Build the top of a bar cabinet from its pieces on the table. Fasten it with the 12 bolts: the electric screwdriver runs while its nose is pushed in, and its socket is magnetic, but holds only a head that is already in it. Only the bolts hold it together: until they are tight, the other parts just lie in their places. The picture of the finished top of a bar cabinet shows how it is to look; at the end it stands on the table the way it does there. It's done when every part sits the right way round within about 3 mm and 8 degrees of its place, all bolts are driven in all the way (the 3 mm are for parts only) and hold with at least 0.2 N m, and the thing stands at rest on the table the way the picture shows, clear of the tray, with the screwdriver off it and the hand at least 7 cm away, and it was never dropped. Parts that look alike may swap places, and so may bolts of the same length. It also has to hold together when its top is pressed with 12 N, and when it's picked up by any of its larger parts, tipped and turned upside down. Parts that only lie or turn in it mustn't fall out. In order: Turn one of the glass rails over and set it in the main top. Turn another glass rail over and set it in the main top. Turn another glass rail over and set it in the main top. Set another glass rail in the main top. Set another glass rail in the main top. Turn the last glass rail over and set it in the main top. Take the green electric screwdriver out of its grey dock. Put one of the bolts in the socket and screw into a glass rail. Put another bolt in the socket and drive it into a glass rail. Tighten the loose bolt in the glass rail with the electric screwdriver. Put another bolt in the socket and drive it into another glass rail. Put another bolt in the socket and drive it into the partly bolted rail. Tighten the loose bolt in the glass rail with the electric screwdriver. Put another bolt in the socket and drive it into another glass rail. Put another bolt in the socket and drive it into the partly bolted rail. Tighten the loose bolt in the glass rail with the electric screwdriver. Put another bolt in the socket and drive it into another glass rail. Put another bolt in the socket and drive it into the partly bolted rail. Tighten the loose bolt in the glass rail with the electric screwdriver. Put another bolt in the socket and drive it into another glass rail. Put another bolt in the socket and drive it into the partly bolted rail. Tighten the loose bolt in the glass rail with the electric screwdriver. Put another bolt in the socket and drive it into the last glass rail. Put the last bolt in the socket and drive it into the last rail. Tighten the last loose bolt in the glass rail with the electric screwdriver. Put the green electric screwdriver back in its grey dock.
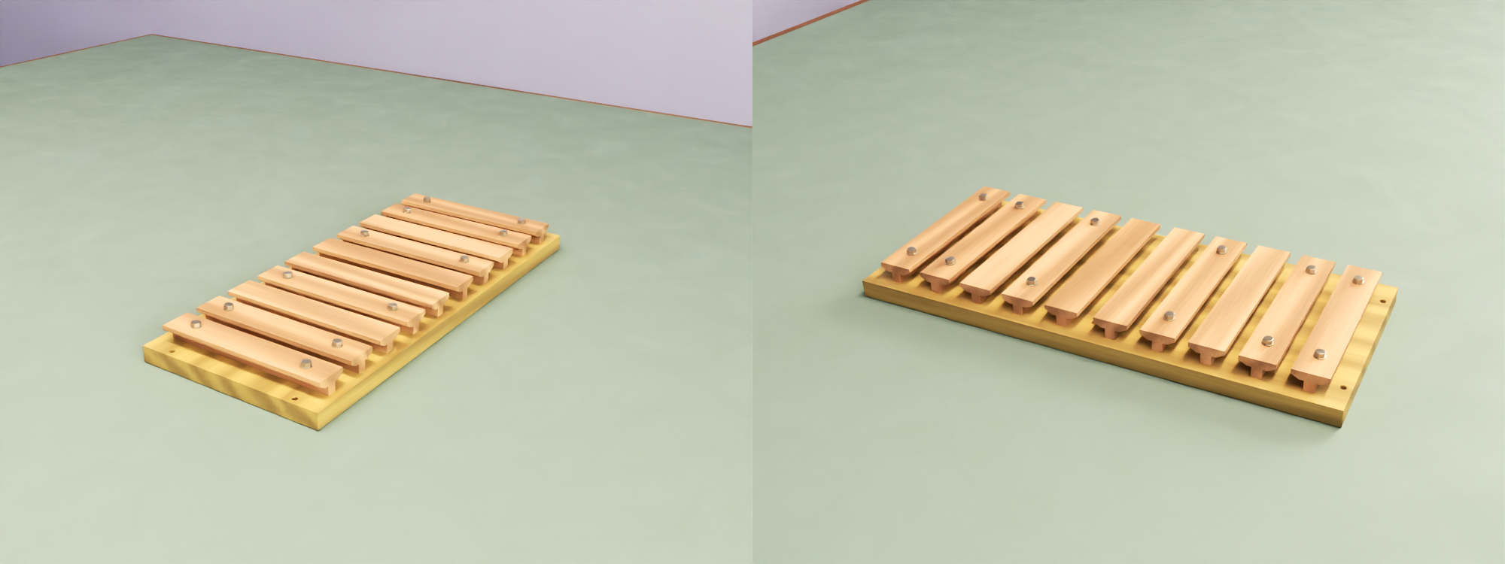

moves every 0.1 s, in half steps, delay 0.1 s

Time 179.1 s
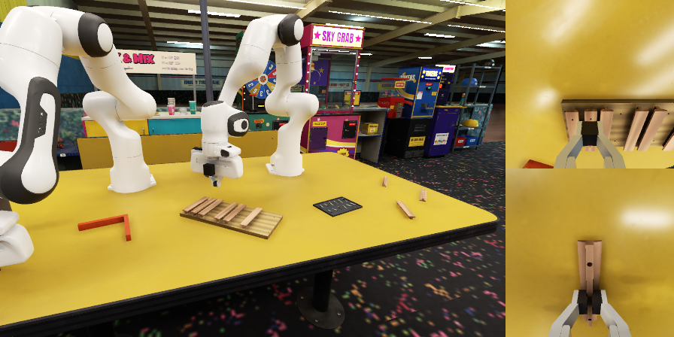C517 R361596354500600500406500465005e379464435 L469583462500600499590500457000e523446517

R498416499 L503442499505498506500
R510398503503500497500 L509430492507492517500
R529396513505500489500 L521436488514484529538
R554414529508500481500 L529450482517478539500
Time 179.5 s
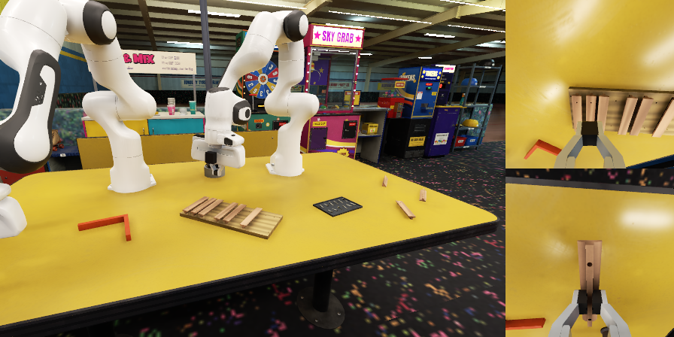C517 R363577356503600501407504464005e378453446 L471570461488599504592513463000e530441526

R573434541510502474500 L529464482516478543500
R589458551514500469500 L531474480515478546500
R595470550515500465500 L531476480513476546500
R599478554516502463500 L529476480511476545500
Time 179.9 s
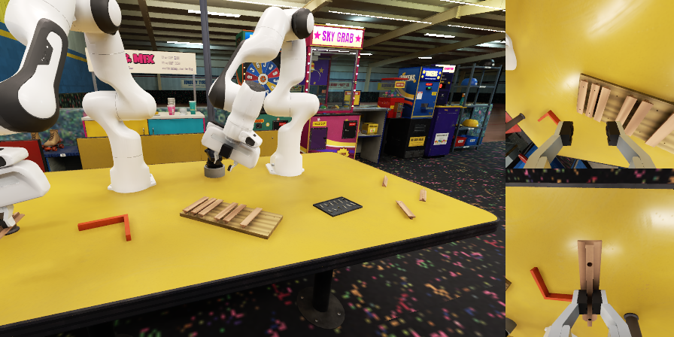C517 R381566365524597509409525466005e377446456 L477563457455589509586546481038e534439529

R597480557514502462500 L528476477509476547500
R597484559514500462500 L530476476506476548500
R596488561514500462500 L532474477506478548500
R597488559514502462500 L532474477504478547500
